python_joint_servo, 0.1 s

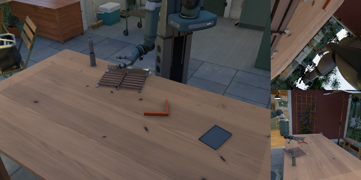R joints 72 59 115 -75 -90, 220 -595 176, -33 -94 -11, 94 -32 -9, 95, tips 15 -8 124, 21 101 125, 4 102 125. Torso joints 711. Base. Camera 1510 -1053 880, -76 34 -55, 41 91 -1
arm.servo_j([1.257, 1.031, 2.003, -1.314, -1.571])
arm.gripper.move(0.095)
arm.move_thumb(0.015, -0.008, 0.124)
arm.move_index(0.021, 0.101, 0.125)
arm.move_middle(0.004, 0.102, 0.125)
torso.move(0.711)
base.move(0.000, 0.000, 0.000)

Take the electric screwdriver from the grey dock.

arm.servo_j([1.280, 1.030, 1.999, -1.309, -1.574])
arm.gripper.move(0.094)
arm.move_index(0.021, 0.101, 0.126)
arm.move_middle(0.004, 0.102, 0.126)
base.move(-0.035, 0.000, -0.031)
